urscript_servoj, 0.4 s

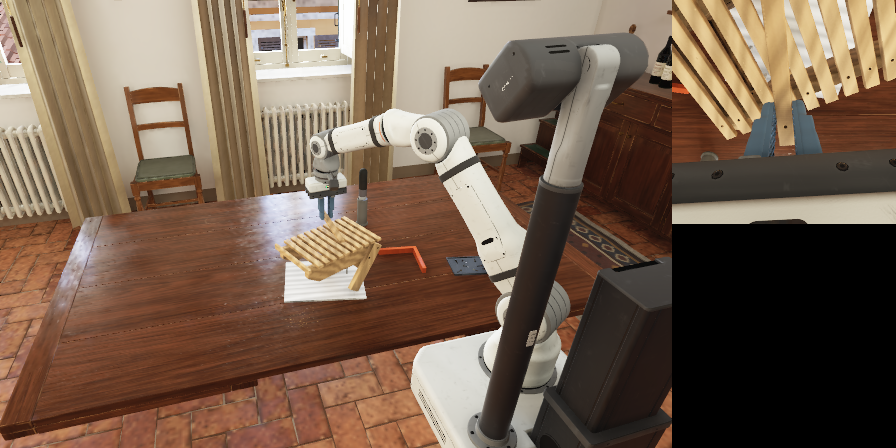R joints -28 37 77 -2 64 -156, 624 288 227, 5 0 -100, -8 100 -1, 15. Torso joints 455. Base. Camera -505 575 874, 83 -23 -50, -27 -96 0
servoj([-0.4811, 0.6405, 1.3425, -0.0300, 1.1133, -2.7259])
rq_move(220)
set_torso([0.455])
set_base([0.000, 0.000, 0.0000])

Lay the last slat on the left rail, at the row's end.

servoj([-0.6310, 0.6816, 1.2489, -0.0181, 1.1594, -2.8082])
rq_move(229)
set_base([0.000, 0.000, -0.0001])
